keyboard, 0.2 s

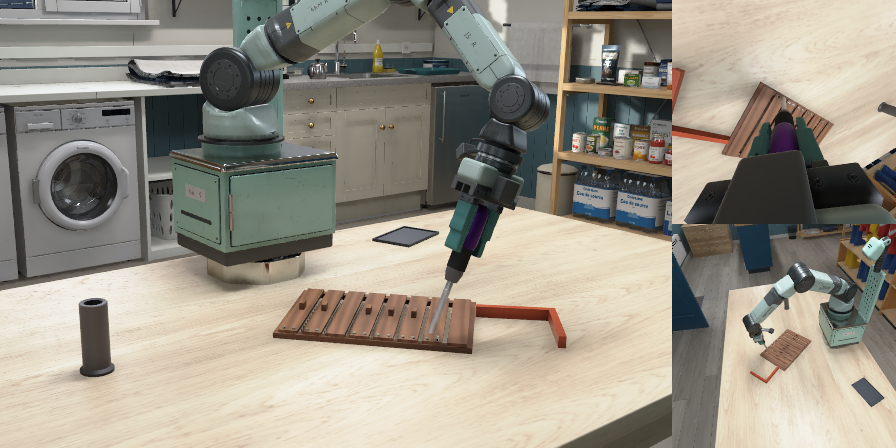R 197 321 1193, -33 94 -12, -77 -34 -53, 35. Camera 1243, 0 24 97, 100 -1 0

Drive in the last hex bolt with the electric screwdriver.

> a12 r7 s6 i3 l7 x35
